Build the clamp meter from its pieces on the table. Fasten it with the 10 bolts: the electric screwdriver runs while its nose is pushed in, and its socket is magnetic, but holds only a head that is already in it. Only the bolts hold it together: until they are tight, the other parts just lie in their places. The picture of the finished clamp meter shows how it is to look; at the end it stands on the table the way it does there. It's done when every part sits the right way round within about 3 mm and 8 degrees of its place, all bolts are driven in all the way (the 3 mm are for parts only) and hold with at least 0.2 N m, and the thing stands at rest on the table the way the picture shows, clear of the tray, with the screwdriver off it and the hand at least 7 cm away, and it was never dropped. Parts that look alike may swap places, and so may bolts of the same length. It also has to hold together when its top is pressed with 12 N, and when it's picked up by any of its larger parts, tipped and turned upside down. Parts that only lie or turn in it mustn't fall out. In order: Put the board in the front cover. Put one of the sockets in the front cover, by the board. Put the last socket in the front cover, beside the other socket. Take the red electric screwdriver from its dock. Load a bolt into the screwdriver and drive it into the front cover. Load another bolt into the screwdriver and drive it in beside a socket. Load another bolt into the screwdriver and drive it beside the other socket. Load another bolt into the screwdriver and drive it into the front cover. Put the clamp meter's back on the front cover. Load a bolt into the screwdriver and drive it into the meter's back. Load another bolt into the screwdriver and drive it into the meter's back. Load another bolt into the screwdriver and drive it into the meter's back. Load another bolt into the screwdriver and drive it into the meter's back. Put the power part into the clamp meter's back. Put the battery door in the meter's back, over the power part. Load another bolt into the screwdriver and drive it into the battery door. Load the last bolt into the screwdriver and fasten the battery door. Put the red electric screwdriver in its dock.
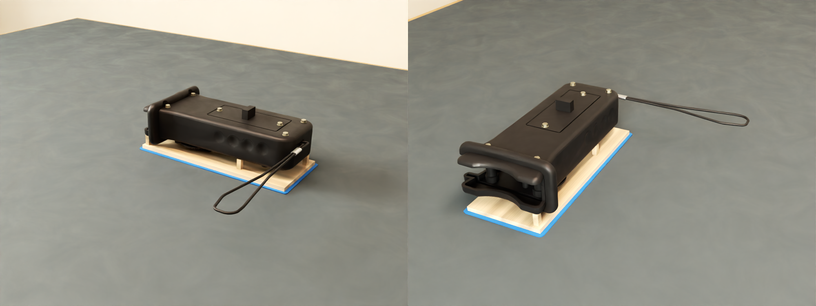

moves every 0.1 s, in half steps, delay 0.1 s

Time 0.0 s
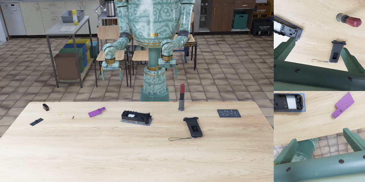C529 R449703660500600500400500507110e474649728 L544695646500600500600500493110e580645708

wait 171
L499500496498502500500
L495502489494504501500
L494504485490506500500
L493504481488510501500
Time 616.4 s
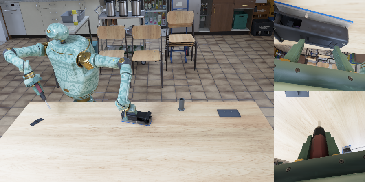C529 R322716648533593486539500592029e256663710 L479749627520576562405498532062e473671655

R404492569512500530500 L439472486497514513460
R404496571514500532500 L421486497496520517489
R411502567513500530500 L406496503495524522500
R422508558513500528500 L396498505494526524500
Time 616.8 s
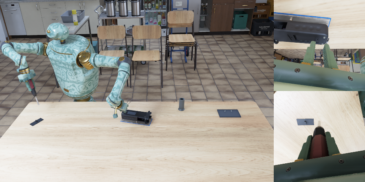C529 R301716663511599495540500592029e249653722 L462745625519580557412488546020e473670655

R439508544509500520500 L390498504494526524500e499516494
R464506528505500513500 L388498505493528522500
R483502514504500507500 L388498505493528522500
L390500504493528522500
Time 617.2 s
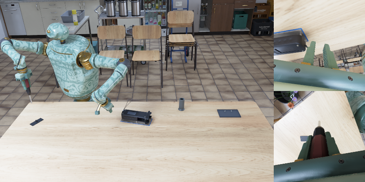C529 R293718669501600500540500592029e248651726 L441745626517585550425478562020e472672654

L392504506493530522500
L392506506493530520500
L391508508493530520500
R500498500 L389508509493530520500
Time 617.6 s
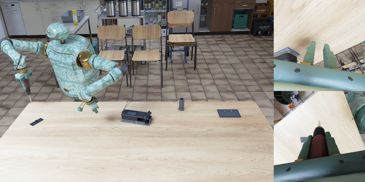C529 R292718669500600500540500592029e248650726 L414746628514590541448472580020e465678643

L389506509492530518500
L386504507492532518500
L388504507490532519500e435526444
L389506509490532517500
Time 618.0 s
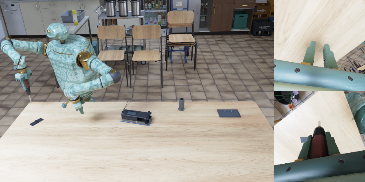C529 R292718669500600500540500592029e248651726 L390747630511594532473472592020e453685631

L388508507489532515500
L390508504491532515500
L392508504491532515500
L392510504489534513500
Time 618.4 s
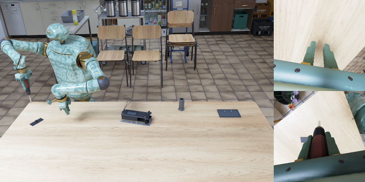C529 R292718669500600500540500592029e248651726 L366749631508597523499477597020e433690621

L392512506489534513500
L395514509489534513500
L393518510488534511500
L393520508488534509500
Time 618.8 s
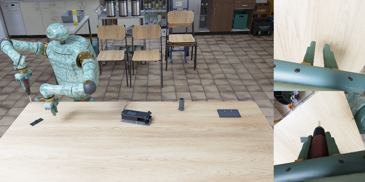C529 R292718669500600500540500592029e248651726 L342752633504599514526486595020e411694616

L394520505488534509500
L396518505488534509500
L404516505487532507500
L415514505489528505500
